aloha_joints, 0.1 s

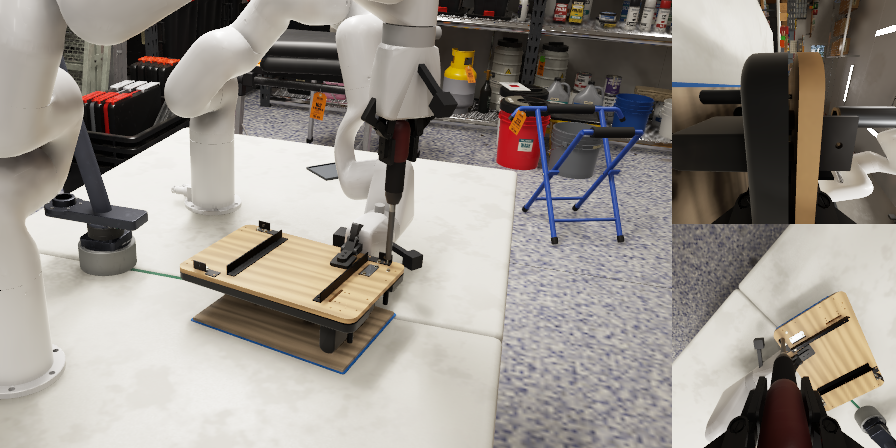R joints 5 20 38 84 -14 81 89, 516 -7 297, 1 -3 -100, -70 -71 1, 34. L joints 8 40 7 122 93 83 -73, 447 -18 82, -14 -99 -1, -1 -1 100, 24. Camera 670 -1010 610, -22 89 -40, 96 26 5
[0.139, 0.703, 0.118, 2.122, 1.629, 1.455, -1.266, 0.27, 0.095, 0.351, 0.664, 1.465, -0.241, 1.413, 1.547, 0.38]

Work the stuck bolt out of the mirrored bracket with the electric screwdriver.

[0.158, 0.686, 0.118, 2.137, 1.642, 1.410, -1.259, 0.00, 0.095, 0.350, 0.664, 1.466, -0.240, 1.413, 1.546, 0.00]
